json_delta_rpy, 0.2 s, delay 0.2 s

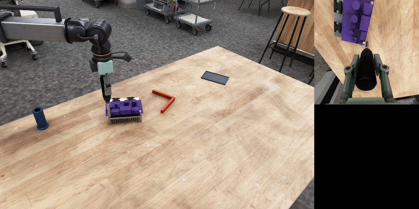R 615 621 199, 0 2 -100, 97 -24 0, 33. Base. Camera 1329 274 723, -60 52 -61, 63 78 4

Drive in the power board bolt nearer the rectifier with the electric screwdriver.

{"arm": {"position": {"x": -1.1, "y": 0.1, "z": 1.0}, "grip": 0.16}}
